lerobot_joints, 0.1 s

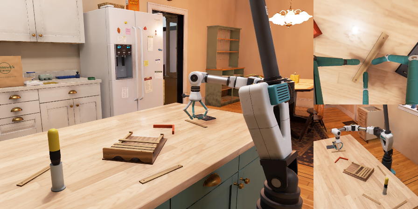R joints 100 57 -78 78 -95 97 -55, 654 -351 14, -1 0 -100, -24 -97 0, 37, tips 0 -25 167, 21 13 167, -22 12 167. Torso joints 162. Base. Camera -251 911 446, 69 -69 -20, -71 -70 -1
{"j1.pos": 99.5, "j2.pos": 56.6, "j3.pos": -77.6, "j4.pos": 78.2, "j5.pos": -94.6, "j6.pos": 97.4, "j7.pos": -55.3, "grip.pos": 21, "thumb_x.pos": 0.0, "thumb_y.pos": -24.9, "thumb_z.pos": 167.5, "index_x.pos": 21.4, "index_y.pos": 12.5, "index_z.pos": 167.4, "middle_x.pos": -21.5, "middle_y.pos": 12.1, "middle_z.pos": 167.3, "t1.pos": 161.6, "forward.pos": 0.0, "left.pos": 0.0, "turn_left.pos": 0.0}

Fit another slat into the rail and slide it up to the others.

{"j1.pos": 98.5, "j2.pos": 57.6, "j3.pos": -77.7, "j4.pos": 77.5, "j5.pos": -95.4, "j6.pos": 96.0, "j7.pos": -56.0, "grip.pos": 21, "thumb_x.pos": 0.0, "thumb_y.pos": -24.9, "thumb_z.pos": 167.4, "index_x.pos": 21.4, "index_y.pos": 12.6, "index_z.pos": 167.3, "middle_x.pos": -21.3, "middle_y.pos": 12.8, "middle_z.pos": 167.3, "t1.pos": 161.6, "forward.pos": 0.1, "left.pos": -0.1, "turn_left.pos": 0.0}
